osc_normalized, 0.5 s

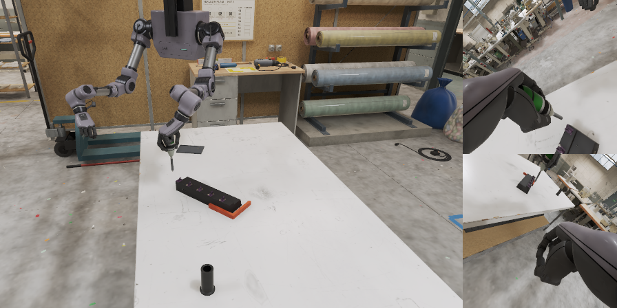R 579 -229 142, 0 0 -100, 50 87 0, 0, tips 15 41 108, 21 50 109, 5 44 70, -11 40 62, -27 38 56. L 657 280 223, -2 2 -100, -68 74 3, 29, tips 15 -20 124, 22 -64 125, 5 -64 124, -12 -43 56, -28 -40 51. Base. Camera 1744 970 831, -84 -31 -45, -36 93 2

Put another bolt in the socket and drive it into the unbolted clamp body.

[0.000, 0.000, 0.000, 0.000, 0.000, 0.000, 0.99, 0.000, 0.000, 0.000, 0.000, 0.000, 0.000, 0.000, 0.000, 0.000, 0.000, 0.000, 0.000, 0.000, 0.000, 0.000, -0.017, 0.047, -0.110, 0.000, 0.000, 0.000, 0.71, 0.000, 0.000, 0.000, 0.000, 0.000, 0.000, 0.000, 0.000, 0.000, 0.000, 0.000, 0.000, 0.000, 0.000, 0.000, 0.000, 0.000, 0.000]
